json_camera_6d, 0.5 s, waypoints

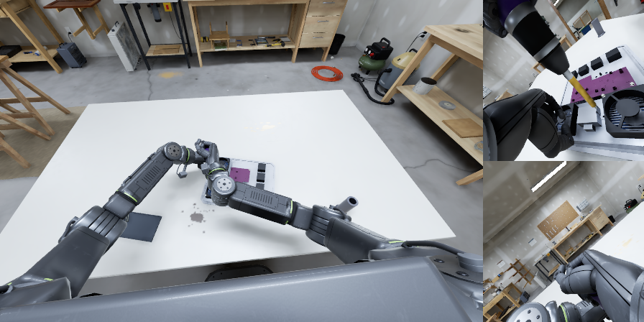R -160 -53 593, -87 -34 35, 48 -73 48, 0, tips 29 55 85, 17 33 56, 4 30 58, -7 25 57, -18 24 54. L -133 29 756, 16 52 84, -89 45 -11, 3, tips 14 -28 90, 15 -51 92, 5 -36 62, -9 -34 56, -18 -33 50. Base. Head -6 54. Camera 1453, 0 -59 -81
{"right": {"position": [-0.160, -0.053, 0.593], "rotation": [-0.093, -0.587, -0.804, 0.482, -0.733, 0.480], "gripper": 0.000, "thumb": [0.029, 0.055, 0.085], "index": [0.017, 0.033, 0.056], "middle": [0.004, 0.030, 0.058], "ring": [-0.007, 0.025, 0.057], "little": [-0.018, 0.024, 0.054]}, "left": {"position": [-0.133, 0.029, 0.756], "rotation": [0.436, 0.726, -0.532, -0.886, 0.451, -0.111], "gripper": 0.003, "thumb": [0.014, -0.028, 0.090], "index": [0.015, -0.051, 0.092], "middle": [0.005, -0.036, 0.062], "ring": [-0.009, -0.034, 0.056], "little": [-0.018, -0.033, 0.050]}, "base": [0.000, 0.000, 0.000], "head": [-0.104, 0.942]}

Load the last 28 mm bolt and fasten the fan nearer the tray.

{"right": {"position": [-0.159, -0.049, 0.604], "rotation": [-0.091, -0.600, -0.795, 0.494, -0.720, 0.487], "gripper": 0.000, "thumb": [0.029, 0.056, 0.084], "index": [0.017, 0.039, 0.049], "middle": [0.004, 0.038, 0.045], "ring": [-0.009, 0.035, 0.044], "little": [-0.019, 0.035, 0.040]}, "left": {"position": [-0.133, 0.034, 0.762], "rotation": [0.437, 0.727, -0.530, -0.886, 0.451, -0.112], "gripper": 0.003, "thumb": [0.014, -0.028, 0.090], "index": [0.015, -0.051, 0.092], "middle": [0.005, -0.037, 0.062], "ring": [-0.009, -0.034, 0.056], "little": [-0.018, -0.033, 0.050]}, "base": [0.000, 0.000, 0.000], "head": [-0.104, 0.943]}
